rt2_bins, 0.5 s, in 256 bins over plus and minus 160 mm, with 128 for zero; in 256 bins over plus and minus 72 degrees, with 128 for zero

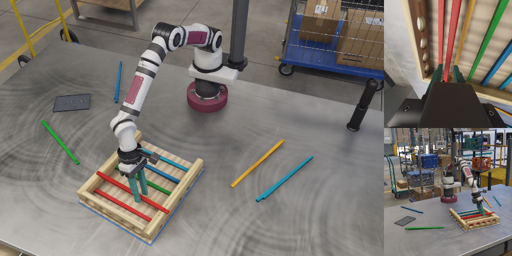R 552 -20 826, 23 20 -95, -97 15 -21, 26. Camera 1027 354 1741, -63 -26 -73, -36 93 -2

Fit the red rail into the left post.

0 131 138 127 108 150 121 170
